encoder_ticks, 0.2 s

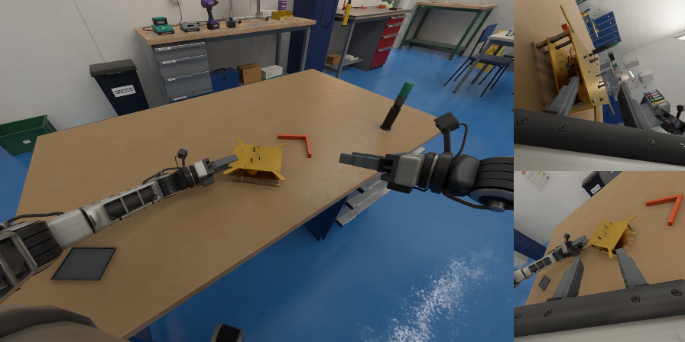R joints 117 56 -141 116 -118 -13 -128, 476 -108 231, 47 81 -34, 71 -58 -40, 50. L joints 24 46 -45 74 -5 35 108, 555 211 83, 69 -72 0, -42 -40 82, 58. Torso joints 392. Base. Head 14 45. Camera 119 19 507, 69 17 -71, 24 -97 0
3377,2687,447,3373,706,1904,591,50,2323,2571,1533,2895,1994,2442,3272,58,392,0,0,2048,2204,2560

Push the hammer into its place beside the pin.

3376,2687,448,3374,706,1904,591,50,2313,2583,1539,2901,1999,2450,3270,58,392,0,0,2048,2203,2560
